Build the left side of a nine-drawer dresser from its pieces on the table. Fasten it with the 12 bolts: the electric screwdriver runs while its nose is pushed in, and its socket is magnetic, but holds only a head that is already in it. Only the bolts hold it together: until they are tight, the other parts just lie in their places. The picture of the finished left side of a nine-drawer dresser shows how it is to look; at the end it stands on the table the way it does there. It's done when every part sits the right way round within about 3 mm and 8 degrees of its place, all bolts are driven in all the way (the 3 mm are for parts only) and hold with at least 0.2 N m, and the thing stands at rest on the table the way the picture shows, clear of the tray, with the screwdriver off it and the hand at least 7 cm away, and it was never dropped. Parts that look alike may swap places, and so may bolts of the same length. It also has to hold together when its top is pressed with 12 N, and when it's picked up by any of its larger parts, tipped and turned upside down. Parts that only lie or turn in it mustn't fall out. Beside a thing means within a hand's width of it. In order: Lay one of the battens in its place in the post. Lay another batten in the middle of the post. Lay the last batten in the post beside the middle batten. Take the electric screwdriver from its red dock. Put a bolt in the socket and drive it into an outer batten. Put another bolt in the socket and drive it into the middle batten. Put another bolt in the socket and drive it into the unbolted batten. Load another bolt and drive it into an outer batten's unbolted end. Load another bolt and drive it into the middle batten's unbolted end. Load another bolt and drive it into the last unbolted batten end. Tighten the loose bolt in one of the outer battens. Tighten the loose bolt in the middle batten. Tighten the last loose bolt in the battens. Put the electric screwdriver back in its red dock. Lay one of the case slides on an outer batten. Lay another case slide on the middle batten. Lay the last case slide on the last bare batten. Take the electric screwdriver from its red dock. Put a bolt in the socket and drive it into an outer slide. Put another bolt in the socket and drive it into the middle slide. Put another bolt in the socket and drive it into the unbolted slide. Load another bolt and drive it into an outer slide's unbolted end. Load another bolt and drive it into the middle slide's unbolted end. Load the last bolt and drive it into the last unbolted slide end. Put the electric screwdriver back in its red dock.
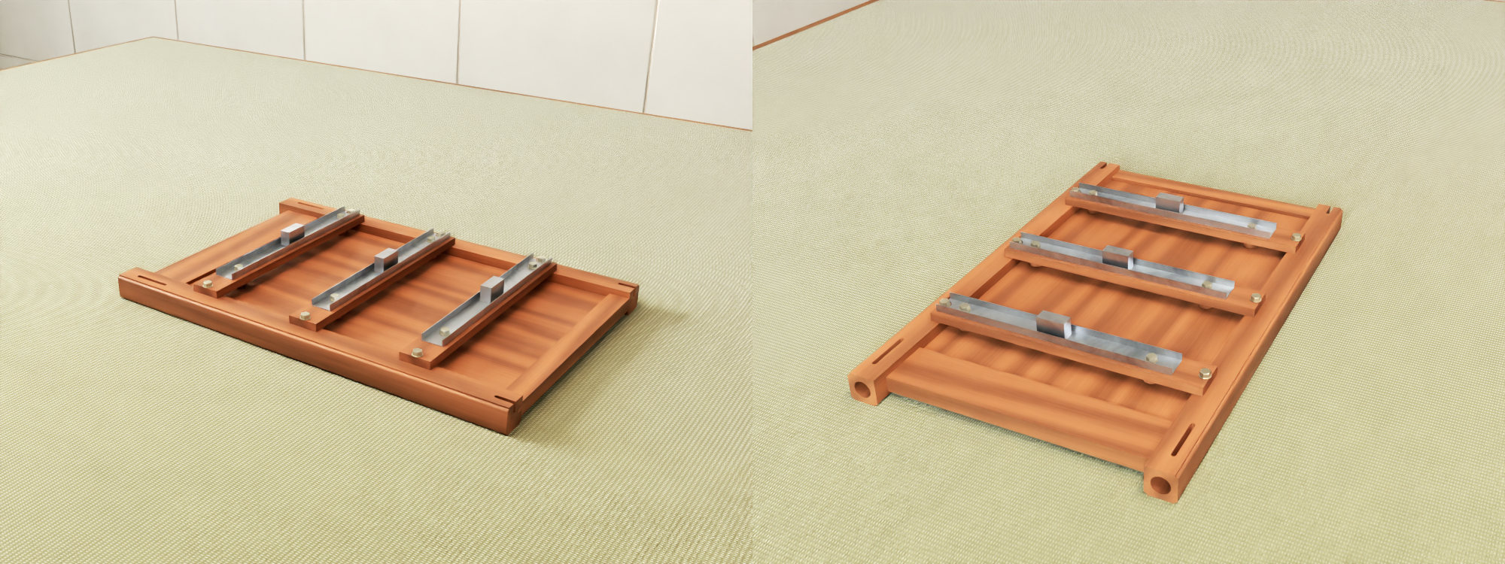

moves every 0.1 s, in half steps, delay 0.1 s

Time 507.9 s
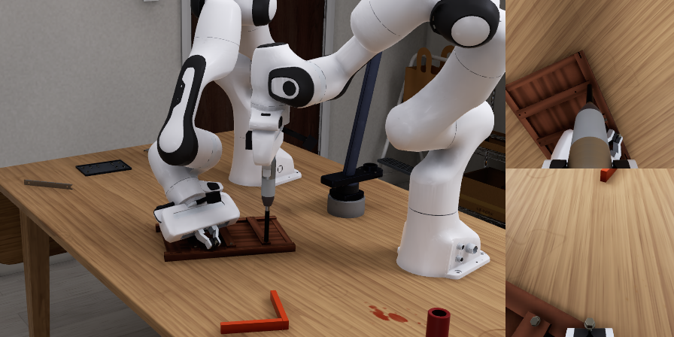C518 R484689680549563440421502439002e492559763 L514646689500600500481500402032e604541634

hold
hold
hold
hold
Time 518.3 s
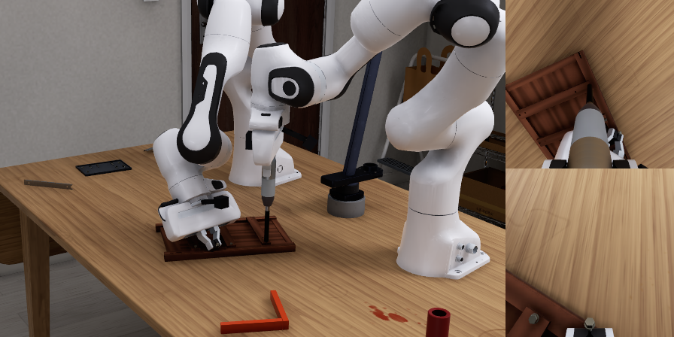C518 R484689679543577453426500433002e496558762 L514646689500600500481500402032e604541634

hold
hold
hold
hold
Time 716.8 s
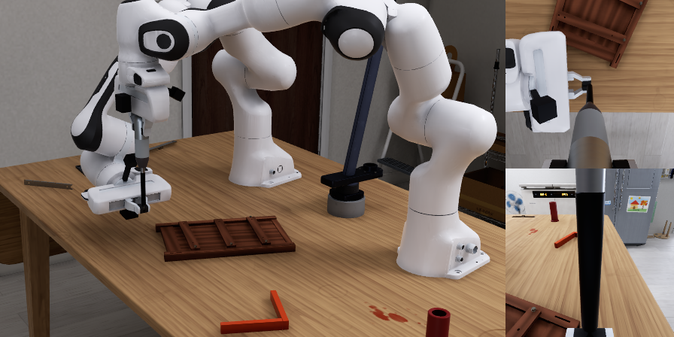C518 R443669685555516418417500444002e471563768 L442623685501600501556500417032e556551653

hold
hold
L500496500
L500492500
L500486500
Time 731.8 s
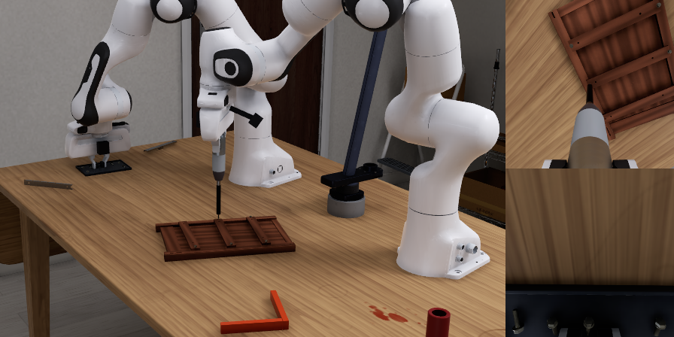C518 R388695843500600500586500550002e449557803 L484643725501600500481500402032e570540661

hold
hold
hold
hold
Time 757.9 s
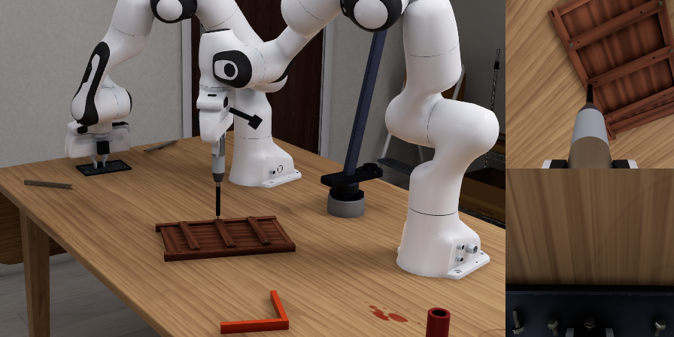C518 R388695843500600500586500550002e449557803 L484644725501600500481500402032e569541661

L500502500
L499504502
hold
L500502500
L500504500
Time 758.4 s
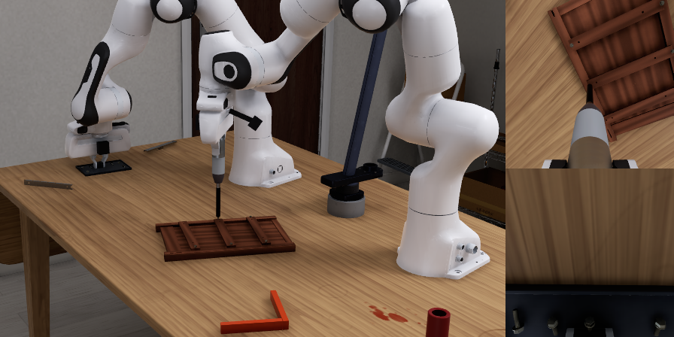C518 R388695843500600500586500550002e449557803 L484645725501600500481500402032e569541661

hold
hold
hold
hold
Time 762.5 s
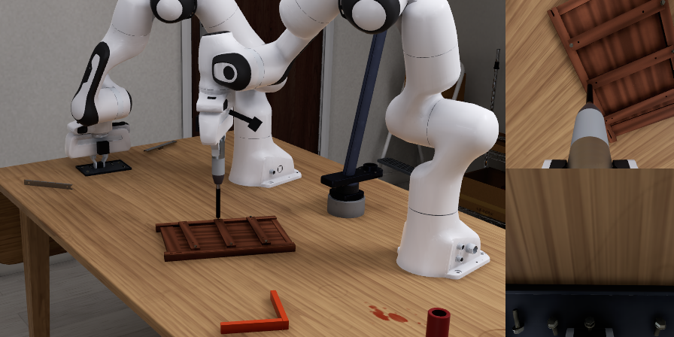C518 R388695843500600500586500550002e449557803 L484646725501600500481500402032e568541661

L502508499
L502508499
L502508499
L502508499
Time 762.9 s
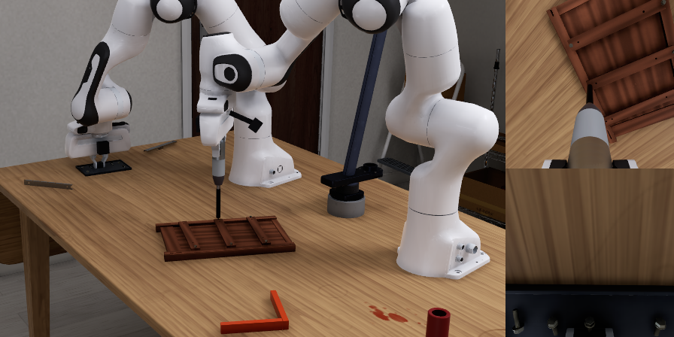C518 R388695843500600500586500550002e449557803 L484646725501600500481500402032e568541661

hold
L502508499
hold
hold
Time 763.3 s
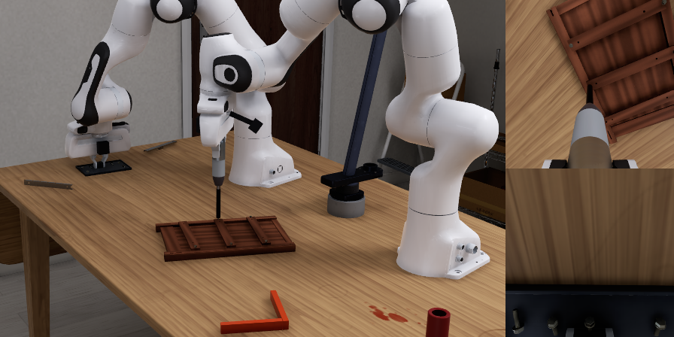C518 R388695843500600500586500550002e449557803 L484647725501600500481500402032e568541661

hold
hold
hold
hold
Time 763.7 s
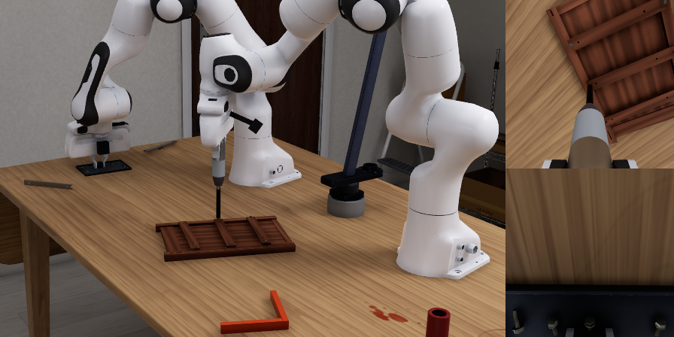C518 R388695843500600500586500550002e449557803 L484647725501600500481500402032e568541661

hold
L502506499
hold
L502506499
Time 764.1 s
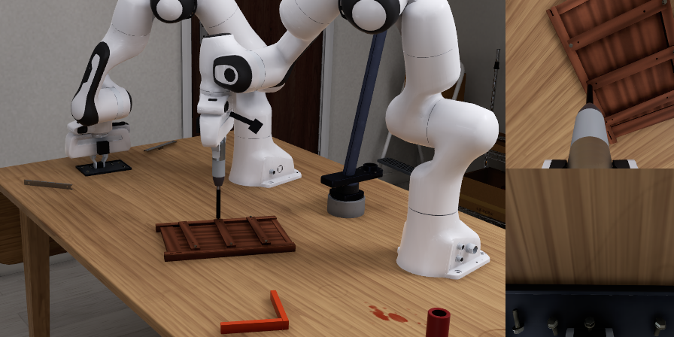C518 R388695843500600500586500550002e449557803 L484647725501600500481500402032e568541661

hold
hold
hold
hold
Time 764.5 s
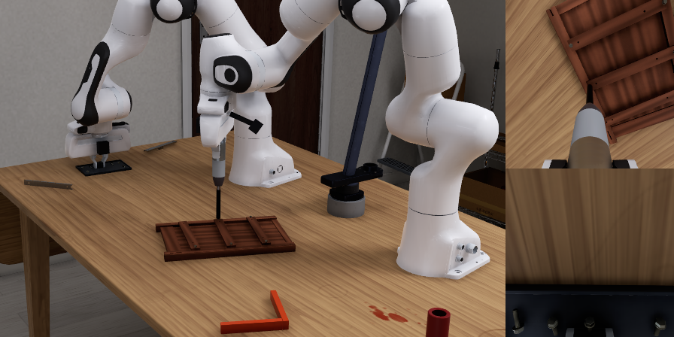C518 R388695843500600500586500550002e449557803 L484647725501600500481500402032e568541661

hold
R498496499 L502506499
R502486494500502500500
R506476487498508499500
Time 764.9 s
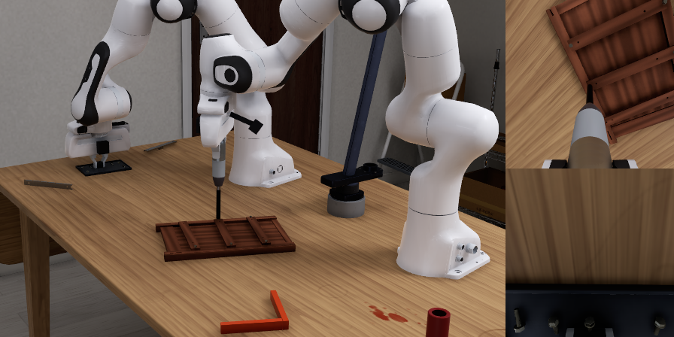C518 R388694843500600500587500550002e450556802 L484647725501600500481500402032e568541661

R512470472497516497500e530478484 L502506499
R520468460496526493500
R526466441495536490500
R534468429491544489500 L502506499
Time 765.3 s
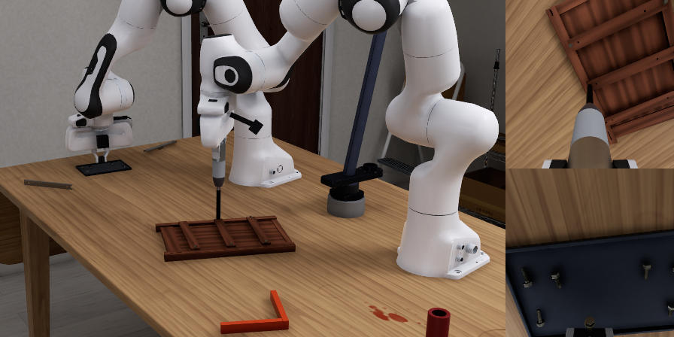C518 R392687835504600496595498532002e458551799 L484647725501600500481500402032e568541661

R539468420491548487500
R541470420492552485500
R539472418493554483500e548474493 L501506498
R539476418493554481500
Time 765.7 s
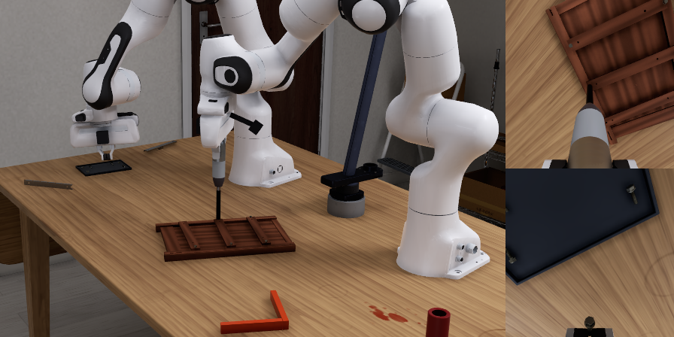C518 R400680818510599488599489494002e469544798 L484648725501600500481501402032e568541661

R542482416494552479500
R542486416494550479500
R542490415496550478500 L502506499
R543494413497552476500
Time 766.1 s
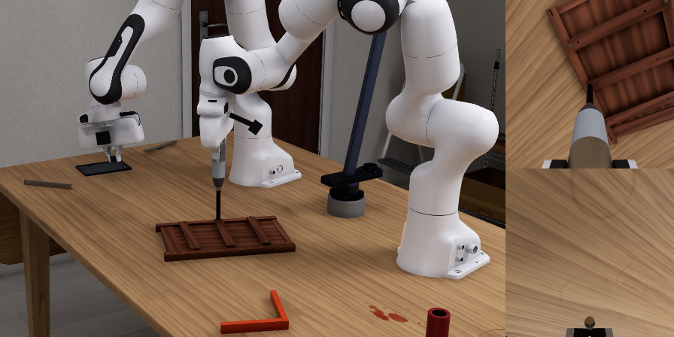C518 R409677800519596479586474457002e476540799 L484648725501600501481501402032e568541661

R543496413499550477500e522496490
R542498415499550477500
R542500416499550475500 L502506499
R541502418500548473500
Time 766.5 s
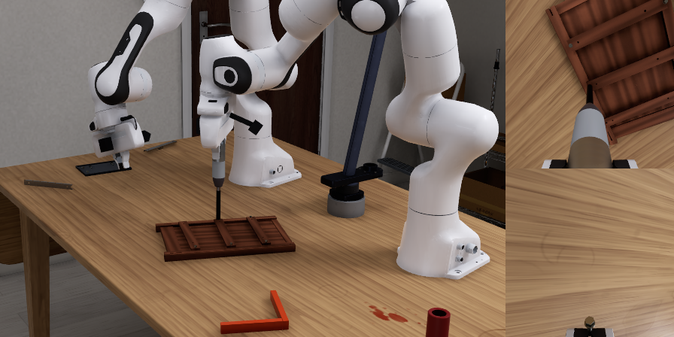C518 R418677782526592470557460428002e481539797 L484648725501600500481501402032e568541661

R539502418502548471500
R539500418503548470500 L501506498
R542500416503546470500
R542500416503546470500 L502508499
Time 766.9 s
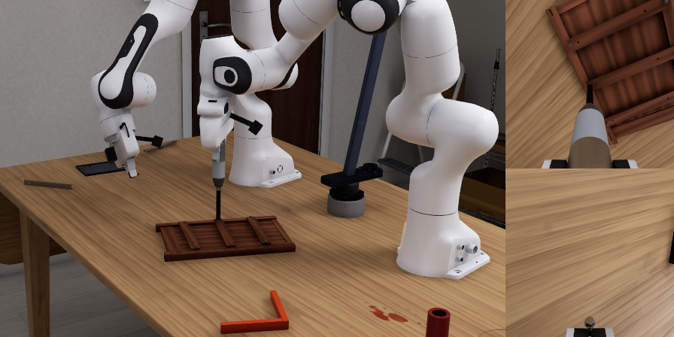C518 R427677764533586461518454413002e483540793 L484648725501600500481501402032e568542661

R540502416505544468500e511510470
R537502417506544466500
R538506415506544466500
R538506415506542464500
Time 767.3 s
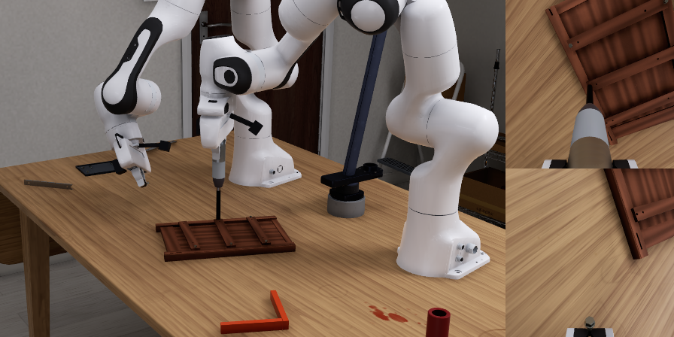C518 R436678746539579453477459412002e485542787 L484648725501600500481500402032e568541661

R538506415509540463500
R537508417509540463500
R539510418509540463500e510522459
R539512420509538463500
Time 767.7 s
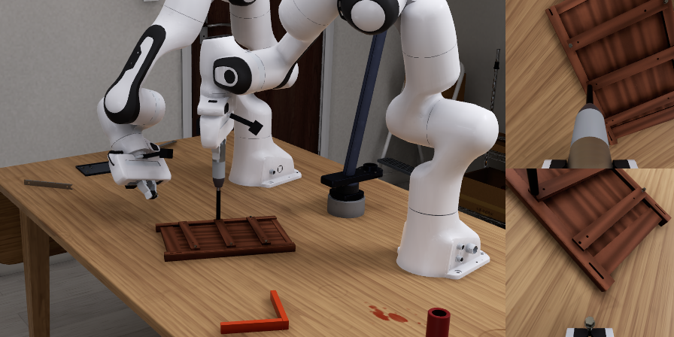C518 R444679728545571446442478422002e486546779 L484648725501600500481500402032e568541661

R537516425510532467500
R534518435508526473500
R530522448504520480500
R522528461502514486500
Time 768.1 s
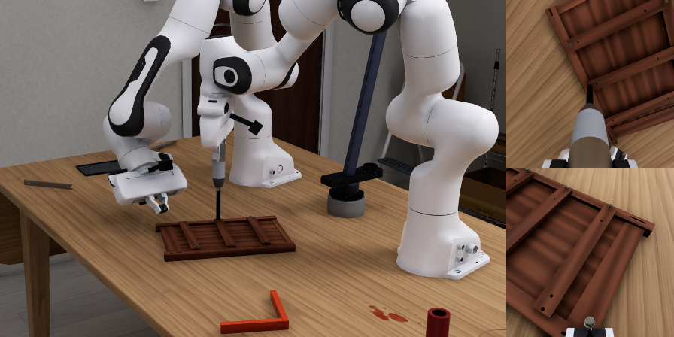C518 R452683713548565441424497435002e487551772 L484648725501600500481500402032e568541661

R514528475
R508522486501502498500
R504514493
R502510499
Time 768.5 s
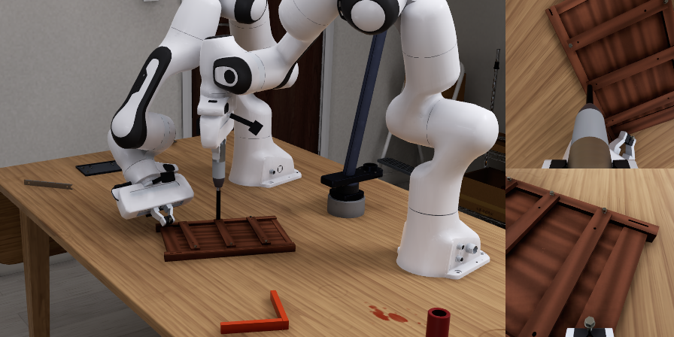C518 R455688709549564440422500437002e487555768 L484648725501600500481500402032e568541661

R500504500
hold
hold
hold
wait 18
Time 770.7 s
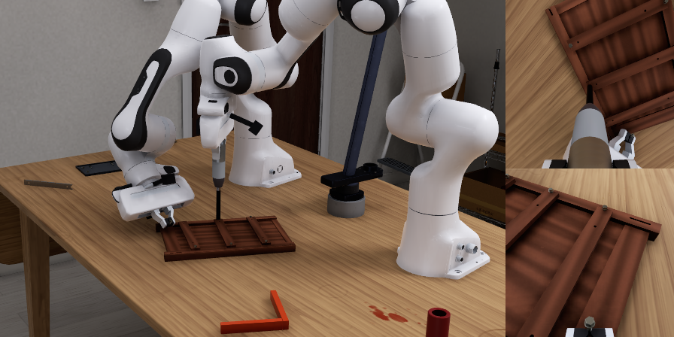C518 R455688709549564440422500437002e487555768 L484648725501600500481500402032e568541661

hold
hold
hold
hold
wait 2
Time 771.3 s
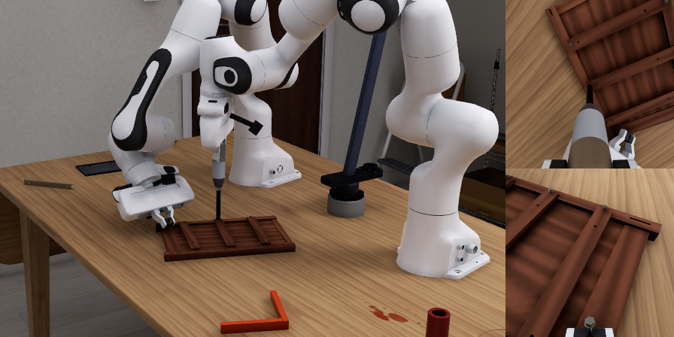C518 R455688709549564440422500437002e487555768 L484648725501600500481500402032e568541661

hold
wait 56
Le505492525
Le515486546
Le518484551
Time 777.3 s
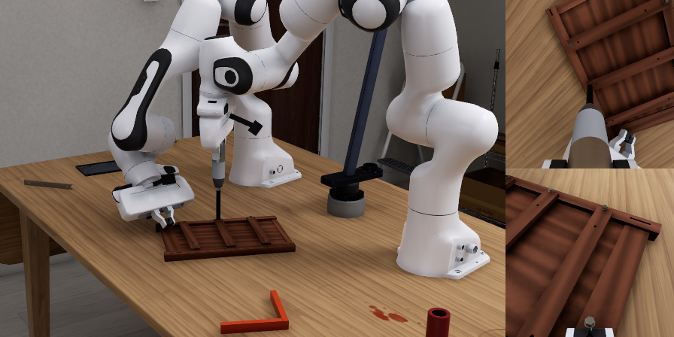C518 R455688709549564440422500437002e487555768 L484648725501600501481501402032e569540665

Le517488547
Le515492542
Le512494537
Le509496532
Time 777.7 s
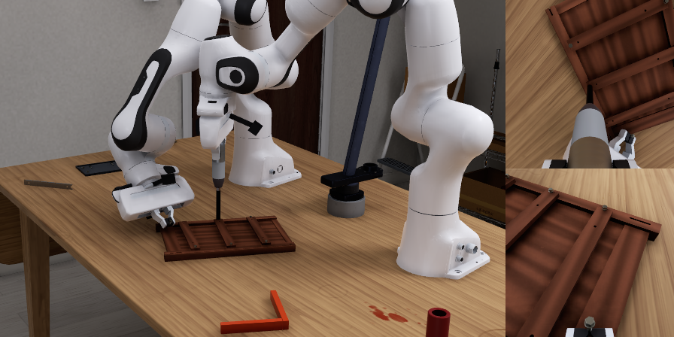C518 R455688709549564440422500437002e487555768 L484648725501600501481501402032e573538674

Le507498527
Le506498523
Le504500520
Le504500520
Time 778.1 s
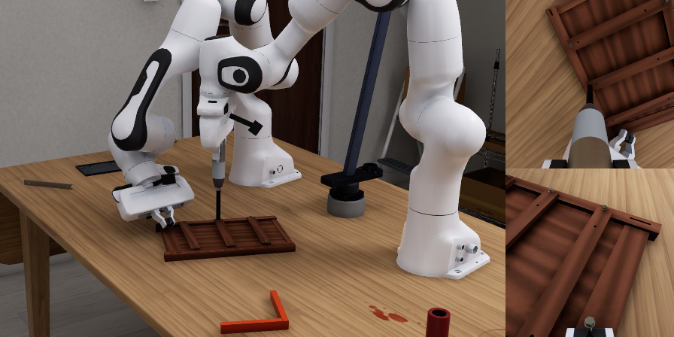C518 R455688709549564440422500437002e487555768 L484648725501600500481501402032e575537679

hold
Le501500517
L502508499
R501502498 L502506499
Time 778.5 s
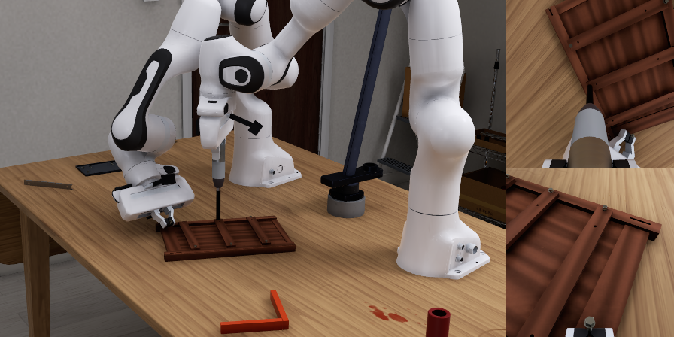C518 R455688709549564440422500437002e487555768 L484648725501600500481500402032e577537682

R501506498
R500508500 L502506499
R499506502 L502506499
R500504500 L501504498
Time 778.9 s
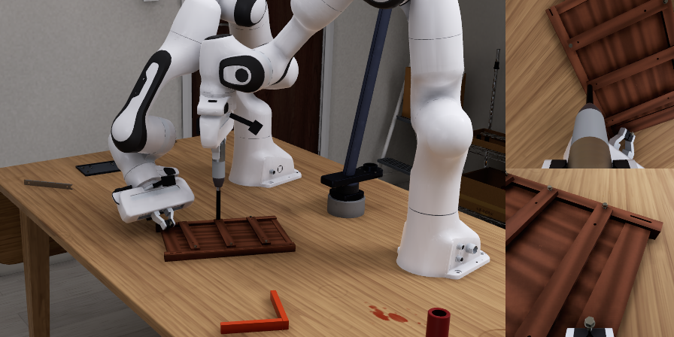C518 R455689709549564440422500437002e487556767 L484648725501600500481500402032e577536682

R500504500
L501504498
R502502501
R502502501 L501504498
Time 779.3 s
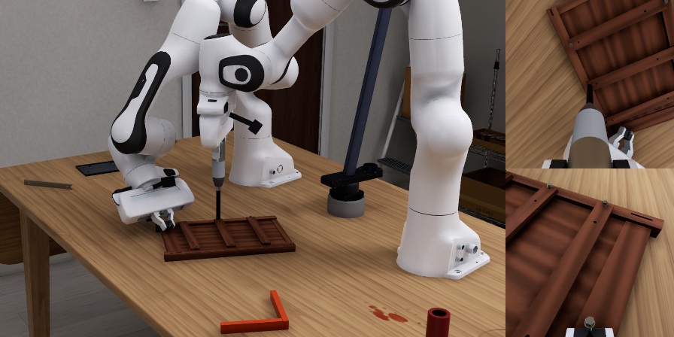C518 R455690709549564440422500437002e487556767 L484647725501600500481501402032e577536682

R500504500e491500503 L500502500
hold
R500504500 L501502498
R500506500 L501502498
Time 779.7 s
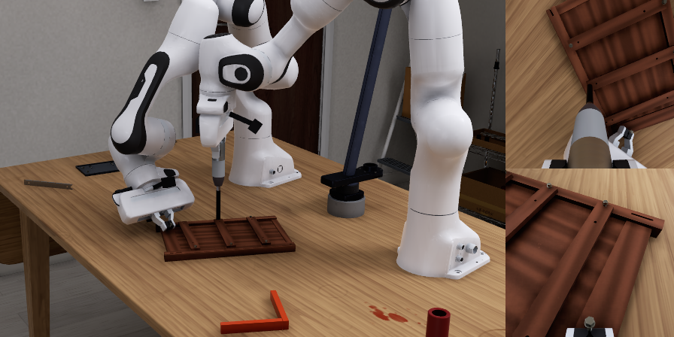C518 R455690709549564440422500437002e485556767 L484647725501600500481500402032e577536682

R500508500 L500500500
R500510500
L498498499
R500512500 L498496499
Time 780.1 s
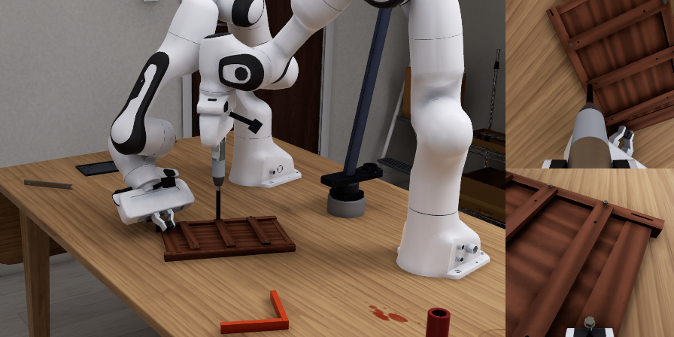C518 R455690709549563440422500437002e485556767 L484647725501600500481500402032e577536682

L498490499
L500486500
L498476499
L500474500
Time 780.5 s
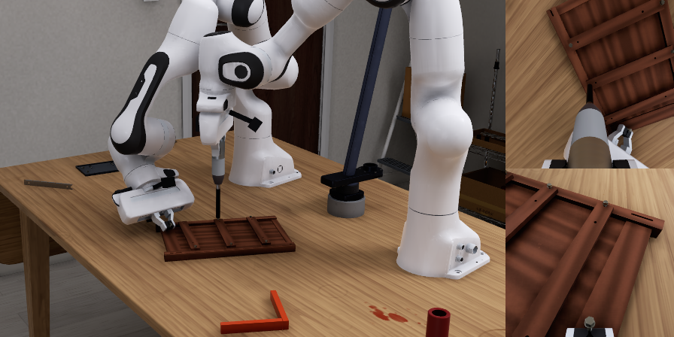C518 R455690709549563440422500437002e485556767 L484645725501600499481500402032e578536682

L500476500
R500508500 L500480500
R499500498500500500500 L495482494501498498500
R497488495498502499500 L490484491500494500500
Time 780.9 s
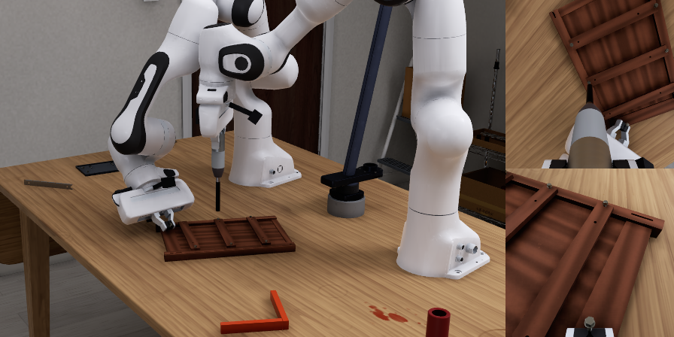C518 R454690709549563440422500437002e485556767 L483640724502600500481500402032e580535682

R491474487493502496500 L480480482500488500500
R487464481490502493500 L471472472500484500500
R479460473485502487500 L456466458500478500500
R475458465480504484500 L447466447500472500500
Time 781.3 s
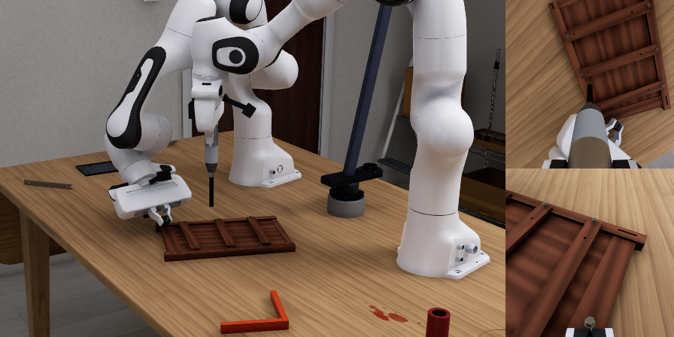C518 R452683705551556435421500438002e483555769 L477635719502600500493500400032e579535681

R472460460476506482500 L441466440500468500500
R470462460472506481500 L437466439500466500500
R468464459472506481500 L434466441500466500500
R470466460474504482500 L435466439500466500500e468514495
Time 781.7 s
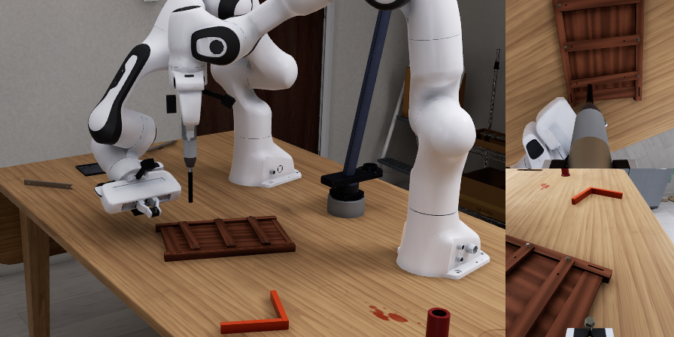C518 R446675697554537424419499441002e477558769 L464628706502600500518500402032e573538678

R477470458476504482500 L435464439500466500500
R483476459481504486500 L434462441499466502500
R492482462486504490500 L438464442499468502500
R499486468490502493500 L446470444500470500500
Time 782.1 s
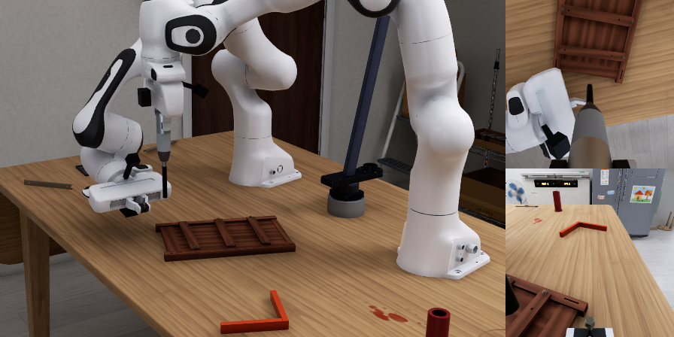C518 R442670688556520419418500443002e472562768 L450621693502600500543500410032e566542676

R502494480 L455478455500476500500
R504500487 L465486464499482502500
L477494479499490502500
L488500490500494500500
